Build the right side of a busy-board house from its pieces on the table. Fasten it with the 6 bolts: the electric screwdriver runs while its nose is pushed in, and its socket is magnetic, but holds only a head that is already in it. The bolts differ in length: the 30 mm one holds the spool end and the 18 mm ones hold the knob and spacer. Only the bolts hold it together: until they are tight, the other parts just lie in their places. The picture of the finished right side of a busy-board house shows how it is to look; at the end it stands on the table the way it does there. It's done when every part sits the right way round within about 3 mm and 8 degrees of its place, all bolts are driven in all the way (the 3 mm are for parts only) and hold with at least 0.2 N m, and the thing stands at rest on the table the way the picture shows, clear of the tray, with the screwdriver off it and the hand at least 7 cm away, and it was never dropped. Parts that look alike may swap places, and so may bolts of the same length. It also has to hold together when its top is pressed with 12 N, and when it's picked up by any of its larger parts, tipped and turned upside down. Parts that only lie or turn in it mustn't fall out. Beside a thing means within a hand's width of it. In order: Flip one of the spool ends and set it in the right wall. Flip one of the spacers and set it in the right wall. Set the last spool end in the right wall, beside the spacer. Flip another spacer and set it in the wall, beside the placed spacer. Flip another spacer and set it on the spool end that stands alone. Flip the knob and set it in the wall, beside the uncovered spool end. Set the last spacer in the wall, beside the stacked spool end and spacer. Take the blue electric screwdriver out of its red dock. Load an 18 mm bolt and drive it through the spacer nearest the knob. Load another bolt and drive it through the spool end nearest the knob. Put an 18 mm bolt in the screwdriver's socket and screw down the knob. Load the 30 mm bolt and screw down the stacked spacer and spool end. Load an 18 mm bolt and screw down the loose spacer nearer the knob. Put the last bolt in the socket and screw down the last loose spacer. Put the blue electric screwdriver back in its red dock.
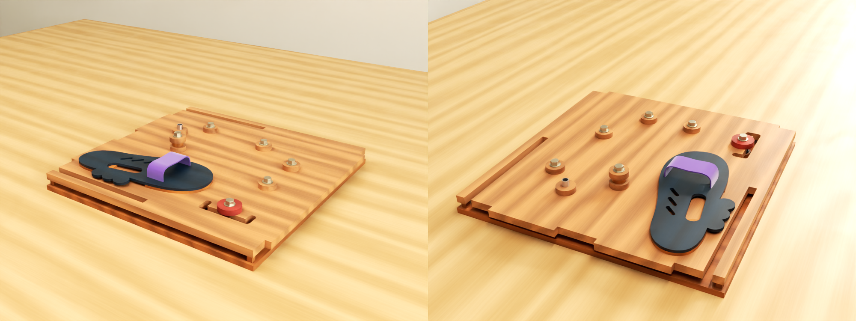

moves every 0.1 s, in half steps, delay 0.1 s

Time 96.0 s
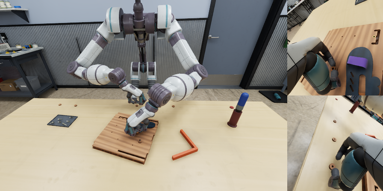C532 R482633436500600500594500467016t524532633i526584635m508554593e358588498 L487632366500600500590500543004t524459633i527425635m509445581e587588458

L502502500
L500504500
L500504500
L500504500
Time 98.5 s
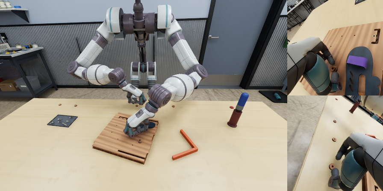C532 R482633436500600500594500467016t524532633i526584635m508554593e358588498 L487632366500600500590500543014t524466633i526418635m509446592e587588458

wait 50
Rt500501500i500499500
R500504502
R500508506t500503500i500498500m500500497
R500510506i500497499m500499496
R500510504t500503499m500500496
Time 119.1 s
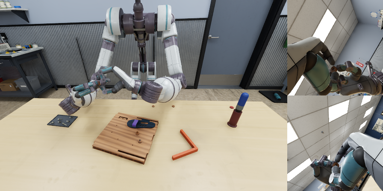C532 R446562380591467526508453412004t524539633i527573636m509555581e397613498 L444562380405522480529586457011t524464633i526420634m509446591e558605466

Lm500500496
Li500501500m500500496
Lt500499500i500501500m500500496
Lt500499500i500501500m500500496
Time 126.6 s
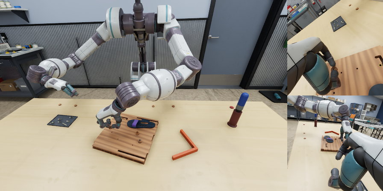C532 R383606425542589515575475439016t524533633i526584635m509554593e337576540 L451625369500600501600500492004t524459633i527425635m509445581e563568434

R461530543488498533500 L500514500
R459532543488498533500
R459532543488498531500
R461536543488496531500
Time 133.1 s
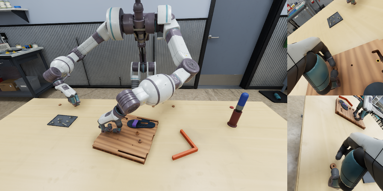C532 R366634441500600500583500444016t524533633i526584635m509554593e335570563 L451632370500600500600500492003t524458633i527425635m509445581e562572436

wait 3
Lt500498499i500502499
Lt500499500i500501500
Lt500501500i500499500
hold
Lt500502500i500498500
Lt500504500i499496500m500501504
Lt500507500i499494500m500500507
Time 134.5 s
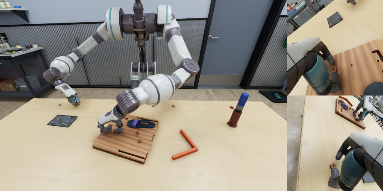C532 R366634441500600500583500444016t524533633i526584635m509554593e335570563 L451632370500600500600501492014t524466633i526418635m509445591e562572436

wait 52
Ri500499500
R500504502
R502508502t500503499i500497499m500500498
R502510504t500503499i500497499m500499496
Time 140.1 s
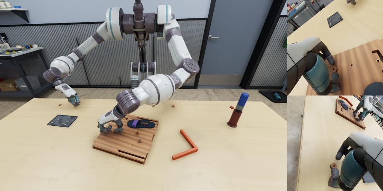C532 R366635441500600500583500444014t524534633i526582635m509554592e335571563 L451632370499600500600501492014t524466633i526418635m509445593e562572436

R502510504t500503499i500497499
R502512502t500499501i500501501m500500499
R500512500t500499501m500501504
R500508500
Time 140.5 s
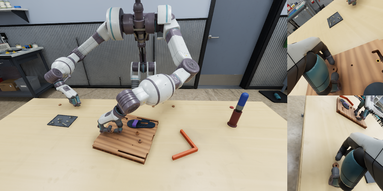C532 R366637442500600500583500444012t524535633i526581635m509554590e335572564 L451632370500600500600501492014t524466633i526418635m509445593e562572436

R500504500
R502504500
hold
R500500500
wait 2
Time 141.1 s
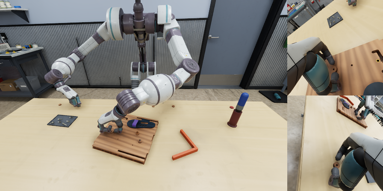C532 R366637442500600500583500444013t524535633i526582635m509554593e336572564 L451632370500600500600501492014t524466633i526418635m509445593e562572436

R500500500
Ri499501500
hold
Rt500501500i499500500
Rt500505500i500496500
Ri501495500
Ri501495500
Ri501495500
Rt500501500i500495500
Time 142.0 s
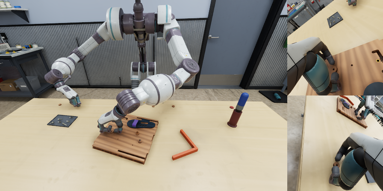C532 R366637442500600500583500444006t524539633i527577635m509554593e336572564 L451632370500600500600501492014t524466633i526418635m509445593e562572436

Rt500502500i500495500
Rt500499499i500499499
Rt500502498i500498498m500500497
Rm500499496
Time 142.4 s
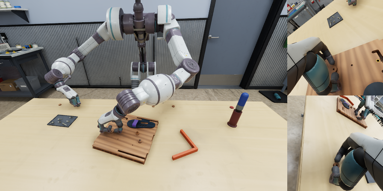C532 R367637442500600500583500444005t524539633i527574635m509554593e336572564 L451632370499600500600501492014t524466633i526418635m509445593e562572436

Rt500504499i500497499m500499496
Rm500500496
Rm500500496
Ri501496499m500500496
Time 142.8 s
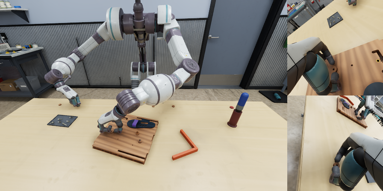C532 R366637442500600500583500444004t524540633i527574635m509554587e336572564 L451632370499600500600501492014t524466633i526418635m509445593e562572436

Rm500500496
Rm500500497
Rm500501497
hold
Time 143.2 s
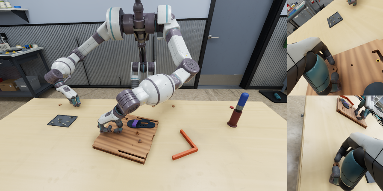C532 R366637442500600500583500444004t524540633i527574636m509554583e336572564 L451632370499600500600501492014t524466633i526418635m509445593e562572436

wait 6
Rt501503499
R500496500 L500494500
R500478500 L500480500
R502456498i500497498 L502460502t500501500i500499500
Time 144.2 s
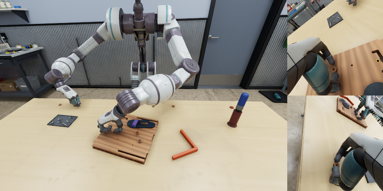C532 R367637442500600500583500444004t524539633i527574636m509555581e335571564 L451631370499600500600501492014t524466633i526418635m509445593e563571436

R506432500 L509440511500496500500
R516422493500498500500 L522436524500492500500
R540434475500496500500 L543456545500486500500
R565456455500494500500 L562484560502478500500e599504535
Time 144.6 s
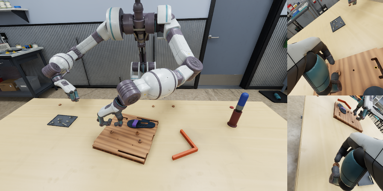C532 R369622440500600499583500444004t525539633i527574635m509555581e332566561 L454619374500600499600500497016t524467633i526417635m509445593e573568437

R580480444502494500500 L569498569502476500500
R582492442500494500500 L567500571502476500500
R582500444500492498500 L565502574502476502500
R582500446500492498500 L567500571500474502500
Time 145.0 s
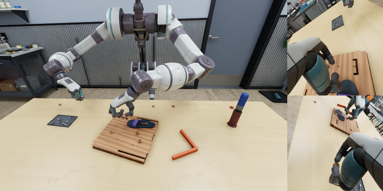C532 R386618428499600500586501448004t525539633i527574635m509555581e333571544 L469618389500600500599500515016t524467633i526417635m509445593e595571448

R584500444498494500500 L567500569502474500500
R586500442498494500500e546556420 L567500567502476500500
R586500444500492500500 L567502567502476500500
R586500444500492500500 L567504569502476500500
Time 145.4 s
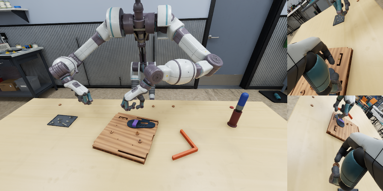C532 R405618416500600500588500453004t525539633i527574635m509555581e343582526 L484618404500600499594500534016t524467633i526417635m509445593e613571462

R586498444498494500500 L565502569500476500500e573486567
R586500444498492500500 L565504571500476498500
R584502442498492500500t500503499 L565502573502476498500
R582502442500494500500 L565504571502476500500
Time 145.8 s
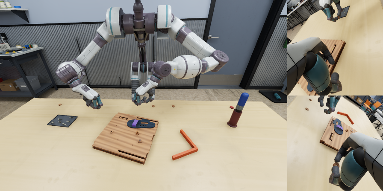C532 R423618403500600500591500459004t525539633i527574635m509555581e355589507 L498619419500600499586500551016t524467633i526417635m509445593e628568478

R582500444500494500500 L563512568500476500500
R584498444498492500500 L556526560500480500500
R584498444498492500500t500504499i501496499 L535550538502488500500
R580504446498494500500 L515564515
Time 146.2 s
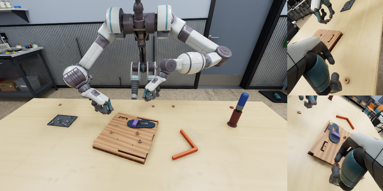C532 R442618391499600500593501464004t524539633i527574635m509555581e368592490 L511622433500600499576501565016t524467633i526417635m509445593e639565493

R569522453498496500500i501496498 L502558502
R552534464498496500500 L500538500500498498500
R527538482t500504498 L500516502
R506530496 L500504502500500500500
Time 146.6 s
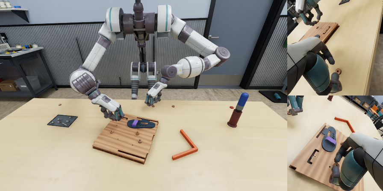C532 R455623382499600500594501467004t524539634i527573635m509555581e378594482 L512633434501600500575499566016t524467633i526417635m509445593e638569495

R498518502
hold
L500500500
hold
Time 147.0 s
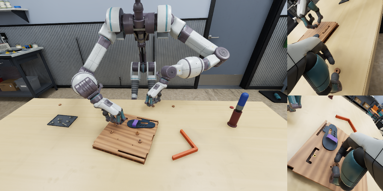C532 R455627382499600500594501467004t524539634i527573635m509555581e379595483 L512633434501600500575500566016t524467633i526417635m509445593e638569495

hold
hold
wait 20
Rt501504498
hold
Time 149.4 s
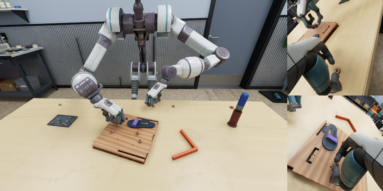C532 R455627382499600499594501467004t524539634i527573635m509555581e378595483 L512633434500600500575500566016t524467633i526417635m509445593e638569495

hold
hold
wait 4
R500502502
R502504504
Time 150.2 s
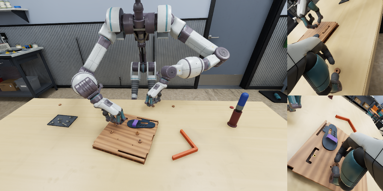C532 R455627382499600499594501467004t525539634i527573635m509555581e378595483 L512633434500600500575500566016t524467633i526417635m509445593e638569495

R504508504
R504508504
R504510504
R502510504
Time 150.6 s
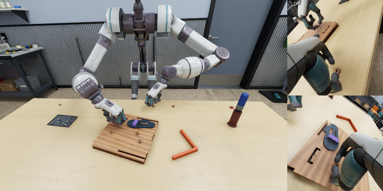C532 R456629383499600499594501467004t525539634i527573635m509555581e379596484 L512633434500600500575500566016t524467633i526417635m509445593e638569495

R502510504
R500510502
R500510500
R500508498
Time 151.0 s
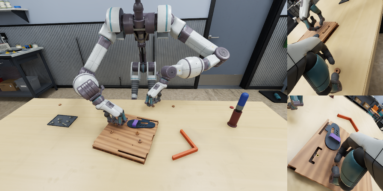C532 R456631383499600500594501467004t525539634i527573635m509555581e379596485 L512633434500600500575500566016t524467633i526417635m509445593e638569495

R500506500
R502504500
hold
R500502498
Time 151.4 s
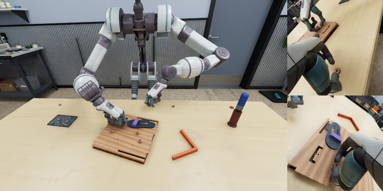C532 R457632383499600499594501467004t525539634i527573635m509555581e379597485 L512633434500600500575500566016t524467633i526417635m509445593e638569495

R500504500
R500504500
R500500500
Rt500504499
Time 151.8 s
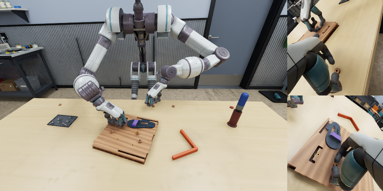C532 R456632383499600499594501467004t525539633i527573635m509555581e379597485 L512633434500600500575500566016t524467633i526417635m509445593e638569495

hold
hold
hold
hold
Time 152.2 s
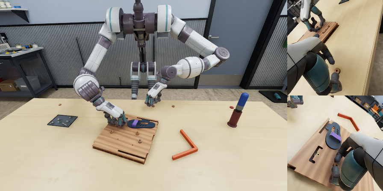C532 R456632383499600499594501467004t524539633i527573635m509555581e379597485 L512633434500600500575500566016t524467633i526417635m509445593e638569495

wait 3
Rt500502499i500498499
Rt500501500i500499500
Rt500499500i500501500
hold
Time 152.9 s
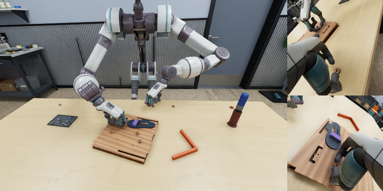C532 R456632383499600499594501467005t524539633i527574636m509555581e379597485 L512633434500600500575500566016t524467633i526417635m509445593e638569495

Rt500498500i500502500
Rt500498500i500502500
Rt500496500i499506500m500499504
Rt500495500i499507500m500500507
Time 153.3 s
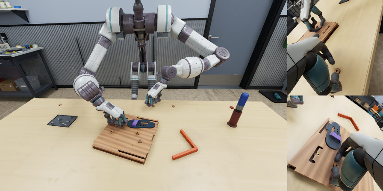C532 R456632383499600499594501467009t524537633i527577635m509554582e379597485 L512633434500600500575500566016t524467633i526417635m509445593e638569495

Rt500497500m500500508
Rm500500507
hold
hold
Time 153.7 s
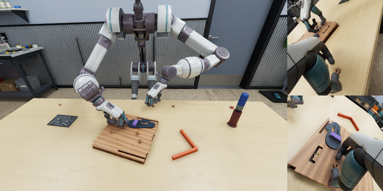C532 R456632383499600499594501467014t524534633i526582635m509554592e379597485 L512633434500600500575500566016t524467633i526417635m509445593e638569495

Rm500500501
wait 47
L498502500t500499500i500501500
L498506502t500497499i500503499m500501498
L498510504i500503499m500501496
L498510504t500497499i500503499
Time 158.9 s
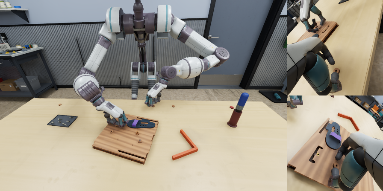C532 R456632383499600499594501467014t524534633i526582635m509554592e379597485 L512634435500600500575499566012t524465632i526419634m509446591e637569495

L498510502m500500496
L498510500t500501501i500499501m500500504
L498510500
L500506500t500502501
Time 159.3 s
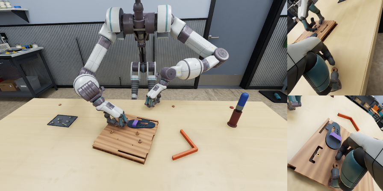C532 R456632383499600499594501467014t524534633i526582635m509554592e379597485 L511637435501600500575499566011t524464633i526419635m509446592e637571495

L500504500
L500504500
hold
L500504500
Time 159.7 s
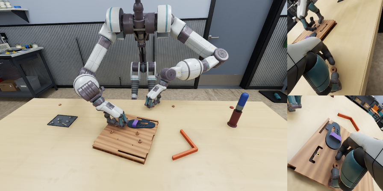C532 R456632383499600499594501467014t524534633i526582635m509554592e379597485 L511637435500600500575500566012t524465633i526419635m509446593e637571496

hold
L500500500i499499500
hold
hold
Li500499501
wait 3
Lt500498500i500501500
Lt500495500i500505500
L500500502
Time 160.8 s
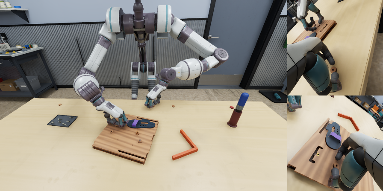C532 R456632383499600499594501467014t524534633i526582635m509554592e379597485 L511637435500600500575500566012t524464633i526419635m509446593e637571496

Li500505500
Li501505500
Lt500499500i501505500
Lt500498500i500502500
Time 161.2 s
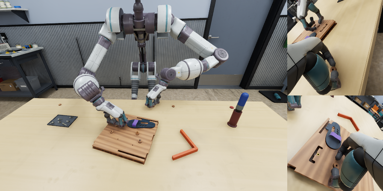C532 R456632383499600499594501467014t524534633i526582635m509554592e379597485 L511637435500600500575500566005t524461633i527426635m509446593e637571496

Lt500500499i500501499m500500499
Lt500498498i500503498m500500497
Lm500501496
Lt501496499i501504499m500500496
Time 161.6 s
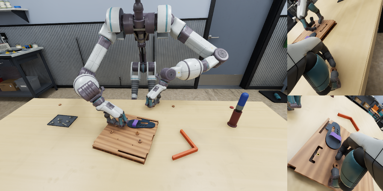C532 R456632383499600499594501467014t524534633i526582635m509554592e379597485 L511637435501600500575500566005t524461633i527426635m509446591e637571496

Lm500500496
Lm500500496
Lm500500496
Lm500500496
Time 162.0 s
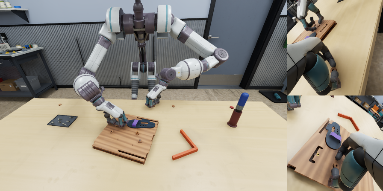C532 R456632383499600499594501467014t524534633i526582635m509554592e379597485 L511637435500600500575500566004t524461633i527427636m509446586e637571496

hold
Lm500499497
hold
Lm500499499
hold
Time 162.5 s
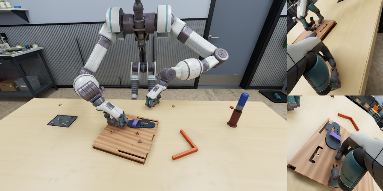C532 R456632383499600499594501467014t524534633i526582635m509554592e379597485 L511637435500600500575500566005t524461633i527427636m509445581e637571496

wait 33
R500488500 L500490500
R500472500 L502472502
R500448500498500498500t500497500i499503500 L502446500
R500428502498500494500 L498426496502500502500
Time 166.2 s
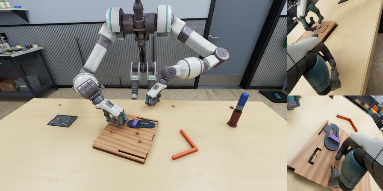C532 R457626383500600499594500467015t524533633i526583636m509554592e378595484 L512631435500600500575500566005t524461633i527427636m509445581e638569495

R492426503495500484500 L489418485507498508500i500504498
R480440505492500474500 L476420472511496515500
R472454506490502469500 L463434463516494521500
R472458504488502467500 L455448457520494525500
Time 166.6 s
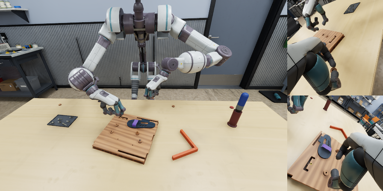C532 R454612383516598492593482467018t524531633i525585636m509554592e374595489 L506614430490599507573502568005t524461634i527427636m509445581e637565489

R474460504488502467500 L455458455522492528500
R476460502488502467500 L453460455522492528500e476508468
R476462504488502467500 L455460455520492529500
R474462504488500467500 L453458455520492529500
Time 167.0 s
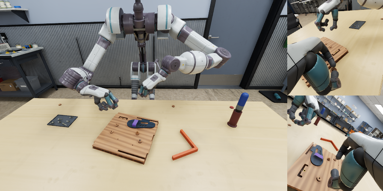C532 R450602384539590483585458469018t524531633i525585636m509554592e372599498 L495605421469593522569506572005t524461634i527427636m509445581e631567481

R474466504487500465500 L455460455520492529500
R476464502487502465500 L455460457520492529500
R478462502488502467500 L455462459520492529500
R478460502488502467500 L457462459520492529500
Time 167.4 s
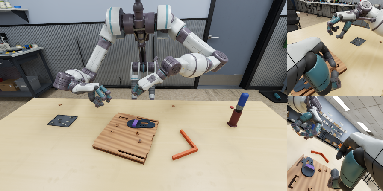C532 R445593384560576474571435474018t524531633i525585636m509554592e376605505 L484595412450580533563508577005t524461634i527427636m509445581e624572476

R478462504488502467500 L457462457520492529500
R478464504488502467500 L453462457520492529500
R478464504488500467500 L451460457520490529500
R478464504488500467500 L451462457520490529500
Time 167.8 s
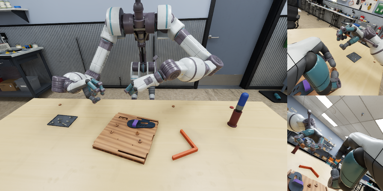C532 R441583385576557467553418480018t524531633i525585636m509554592e383611509 L473586403432561541557508582005t524461634i527427636m509445581e614579471

R478466502488502467500 L451462457518492529500
R480466499488502467500 L451464459518492529500
R480464499487502465500 L451464461520492529500
R482464501487502465500 L451464461520492529500e447528484
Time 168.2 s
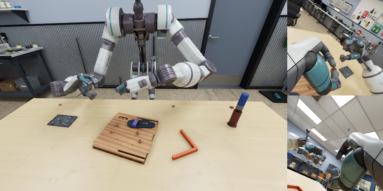C532 R437574385586533462531406488018t524531633i525585636m509554592e394616509 L462577394419539545551507586005t524461634i527427636m509445581e602586467

R482466501488502467500 L451464459520490527500
R484464501488500467500 L451462457520490527500
R496466496488500471500 L451464459520492527500
R511476489490502477500e541508485 L455468463518492525500
